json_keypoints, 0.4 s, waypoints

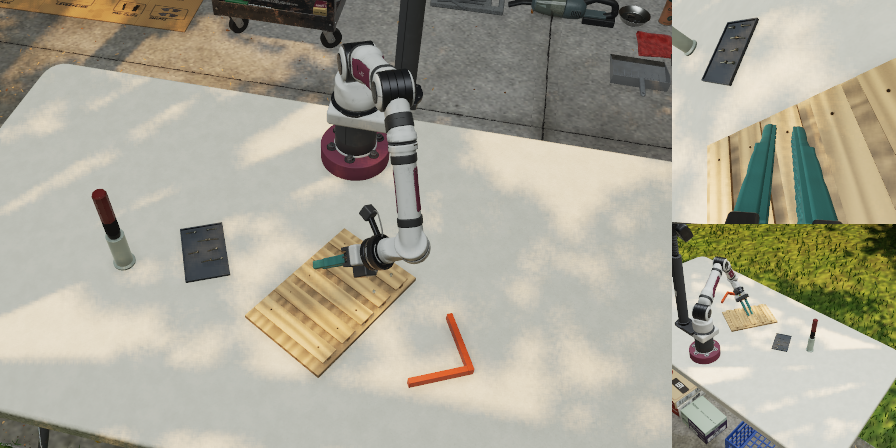R 391 15 69, -14 -73 -67, -58 61 -55, 14. Camera 1215 227 1241, -62 -14 -77, -23 97 1
{"arm": {"points": [407.7, 102.5, 148.6, 400.4, 4.2, 78.1, 380.8, 24.9, 59.5]}}

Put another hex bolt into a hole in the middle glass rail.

{"arm": {"points": [395.6, 23.5, 158.8, 382.5, -65.8, 77.8, 377.0, -39.5, 56.9]}}
